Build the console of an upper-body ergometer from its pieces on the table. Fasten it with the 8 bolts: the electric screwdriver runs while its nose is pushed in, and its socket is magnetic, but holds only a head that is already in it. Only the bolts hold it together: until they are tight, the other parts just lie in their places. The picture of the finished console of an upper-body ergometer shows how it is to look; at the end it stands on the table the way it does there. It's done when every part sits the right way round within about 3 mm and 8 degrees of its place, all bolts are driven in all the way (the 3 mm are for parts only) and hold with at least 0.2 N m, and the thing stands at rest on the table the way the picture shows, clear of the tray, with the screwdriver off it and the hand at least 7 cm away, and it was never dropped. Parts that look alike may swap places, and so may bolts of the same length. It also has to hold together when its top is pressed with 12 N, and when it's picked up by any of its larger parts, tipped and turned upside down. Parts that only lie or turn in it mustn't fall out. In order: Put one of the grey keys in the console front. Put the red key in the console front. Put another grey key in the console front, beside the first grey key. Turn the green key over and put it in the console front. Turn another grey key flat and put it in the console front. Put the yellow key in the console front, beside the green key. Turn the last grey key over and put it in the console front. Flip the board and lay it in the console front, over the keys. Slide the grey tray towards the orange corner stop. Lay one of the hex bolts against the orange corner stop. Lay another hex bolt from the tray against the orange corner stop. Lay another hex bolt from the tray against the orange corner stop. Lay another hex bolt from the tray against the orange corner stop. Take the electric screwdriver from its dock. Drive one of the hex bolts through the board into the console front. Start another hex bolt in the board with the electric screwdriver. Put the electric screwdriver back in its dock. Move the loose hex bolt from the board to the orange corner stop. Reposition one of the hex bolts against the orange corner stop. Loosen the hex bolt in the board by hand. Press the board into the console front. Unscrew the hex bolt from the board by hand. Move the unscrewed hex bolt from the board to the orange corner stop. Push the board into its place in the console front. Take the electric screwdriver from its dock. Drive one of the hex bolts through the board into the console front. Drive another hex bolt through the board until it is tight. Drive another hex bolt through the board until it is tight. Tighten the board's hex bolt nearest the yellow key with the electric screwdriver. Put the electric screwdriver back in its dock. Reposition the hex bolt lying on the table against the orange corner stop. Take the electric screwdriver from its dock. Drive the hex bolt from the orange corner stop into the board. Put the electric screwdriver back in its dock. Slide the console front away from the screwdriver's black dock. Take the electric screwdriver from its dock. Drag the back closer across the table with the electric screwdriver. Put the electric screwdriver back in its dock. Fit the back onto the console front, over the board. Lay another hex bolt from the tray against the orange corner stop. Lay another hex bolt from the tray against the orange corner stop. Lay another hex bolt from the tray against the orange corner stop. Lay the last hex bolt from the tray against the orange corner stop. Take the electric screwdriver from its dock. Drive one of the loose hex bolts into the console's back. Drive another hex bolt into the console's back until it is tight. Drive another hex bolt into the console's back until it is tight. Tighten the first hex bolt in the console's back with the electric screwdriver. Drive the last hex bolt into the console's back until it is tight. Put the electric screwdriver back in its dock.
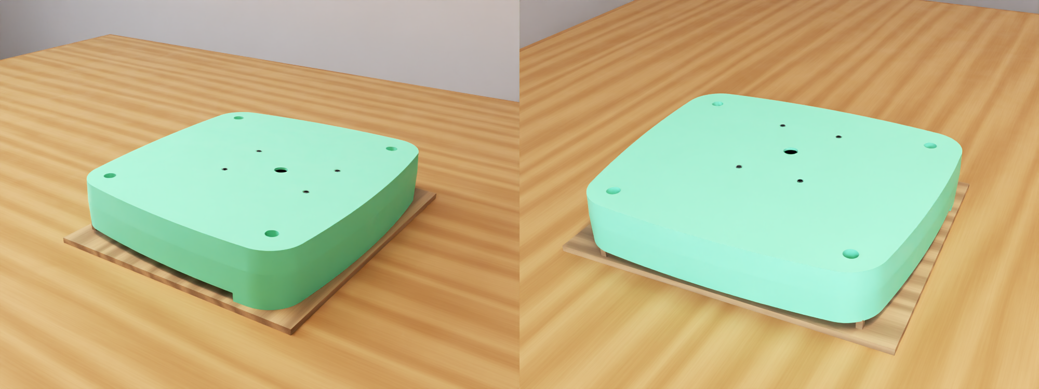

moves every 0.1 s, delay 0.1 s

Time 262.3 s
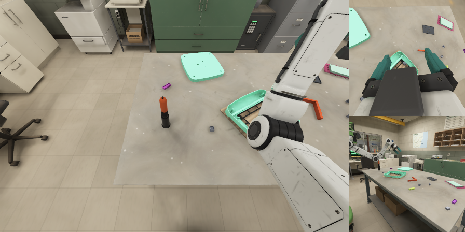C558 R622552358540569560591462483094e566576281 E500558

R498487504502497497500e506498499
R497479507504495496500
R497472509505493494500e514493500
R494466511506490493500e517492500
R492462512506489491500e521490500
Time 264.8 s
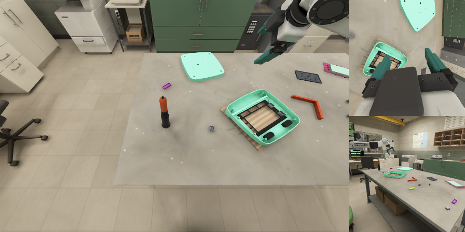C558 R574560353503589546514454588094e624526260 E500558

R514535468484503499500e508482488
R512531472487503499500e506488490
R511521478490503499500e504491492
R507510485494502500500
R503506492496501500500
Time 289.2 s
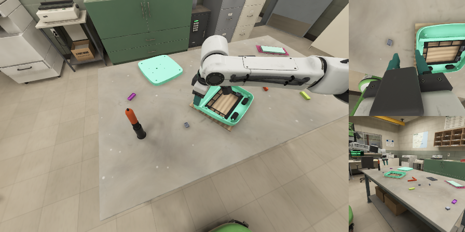C556 R527607341499599511556491582044e606543299 E480556

R484537478495526501500
R484536479495525501500
R486532482496523501500
R489525487497518501500
R493517491498512501500e495513498
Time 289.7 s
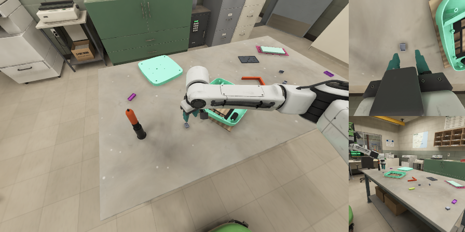C556 R519625332501600502587498550044e599559299 E480556

hold
hold
R500499500
hold
hold
hold
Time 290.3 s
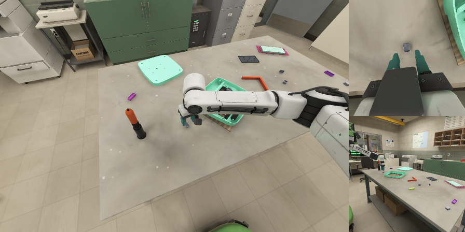C556 R517630328500600501592500540044e597563297 E480556

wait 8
R500499500499501500486
R499505502
R498513506
R497518507
R497518505
R498516503
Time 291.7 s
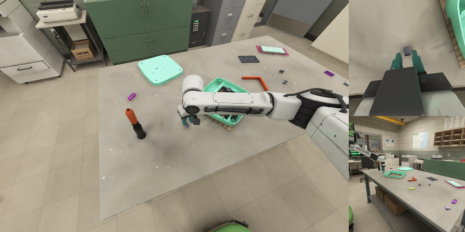C556 R517635330500600500592500539030e595565297 E480556

R500514501
R500509501
hold
R500500500
hold
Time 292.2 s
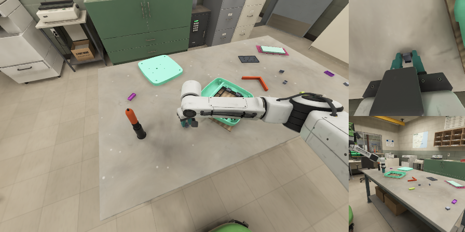C556 R516641331500600500592500539030e593568296 E480556

hold
R500499500500501500479
hold
hold
R500500499
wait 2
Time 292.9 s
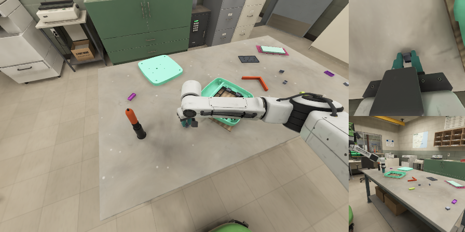C556 R516641331500600500592500538020e594568296 E480556

R500500500
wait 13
R500497500
R501487500
R504476501500499500500e507486503
R511468503501497500500
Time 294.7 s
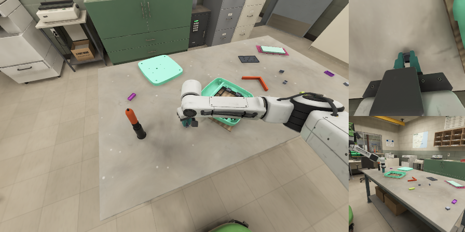C556 R516637331500600500592500538019e595566297 E480556

R520466506501494500500
R532471508502491499500
R540479511503490499500e530478490
R543488513503489499500
R544495515503488499500
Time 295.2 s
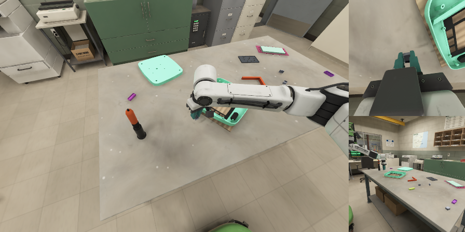C556 R531624335500600504586498550019e608556293 E480556

R546499515503487498500
R547500514504488498500e527487481
R547502513504488499500
R544505512504488499500
R540510511503489499500
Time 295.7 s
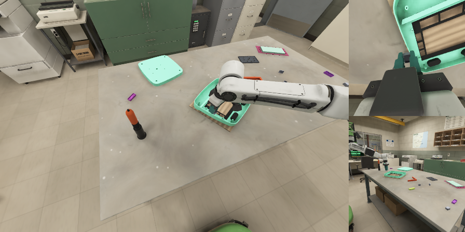C556 R555623344501599510572492568019e622550285 E480556

R533514510503491499500
R519517506e506503493
R507516502
R500509500500500499500
hold
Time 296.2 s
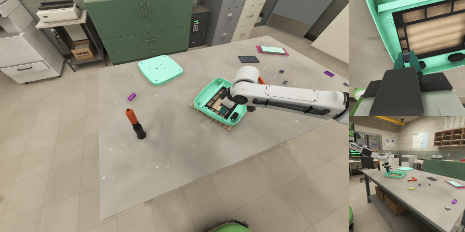C556 R566631346501599514566489575018e625552280 E480556

R500500499
hold
hold
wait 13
R500501500
R500503500501500500500
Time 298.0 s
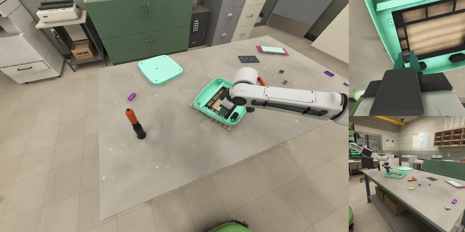C556 R566631346501599513565489575018e625552280 E480556

R500505499
R500505499501500500500
R499505499501500500500
R499506499
R500506500501501499500
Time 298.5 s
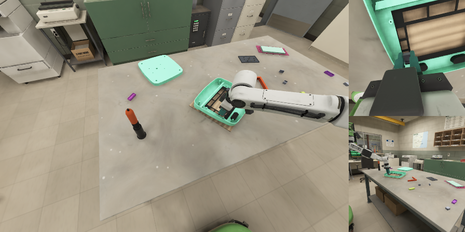C556 R566634345501599515565488575018e624554279 E480556

R501505501
R500504500501500500500
R500503500
R500503500
R500503500
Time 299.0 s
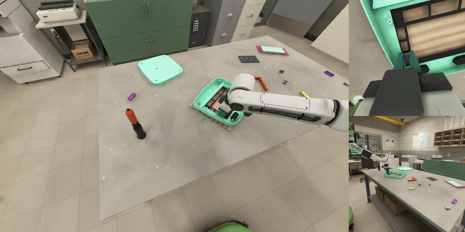C556 R566636346502599516566487574018e624556278 E480556

R500500500
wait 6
R500500499
R500500498
R500500497
R500500497
hold
